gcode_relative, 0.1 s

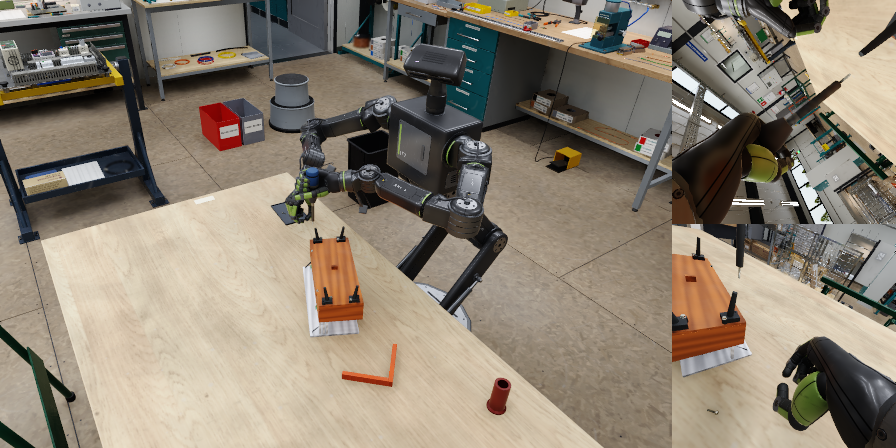R 469 -94 99, 0 34 -94, 97 23 8, 2, tips 17 35 107, 18 59 108, 6 44 74, -10 40 66, -21 39 59. L 579 51 313, 99 1 -14, 1 99 11, 0, tips 16 -43 124, 17 -53 123, 6 -42 78, -10 -38 75, -23 -37 72. Base. Camera 1193 1204 1103, -45 -69 -56, -84 54 2

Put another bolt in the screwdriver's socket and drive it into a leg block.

T1 G91 G1 X-7.5 Y13.1 Z-7.3 A-4.2 B-0.5 C0.6 S1.9
T2 G91 G1 X-0.7 Y-1.0 Z-10.9 A0.5 B0.0 C0.1 S0.0
